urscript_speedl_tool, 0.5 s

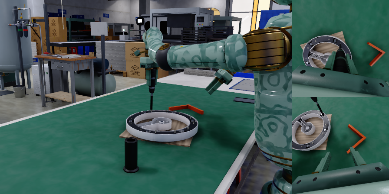R 320 281 1242, -64 77 3, 5 0 100, 60. L 31 234 1182, 0 100 0, 74 0 67, 29. Base. Camera 417, 0 25 97, 100 -1 0

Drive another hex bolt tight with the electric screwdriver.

speedl(in_tool([0.000, 0.000, 0.000, 0.00, 0.00, 0.00]), a=5) # right
rq_move(116) # right
speedl(in_tool([-0.001, 0.000, 0.011, 0.00, 0.00, 0.00]), a=5) # left
rq_move(210) # left
set_base([0.000, 0.000, 0.000])
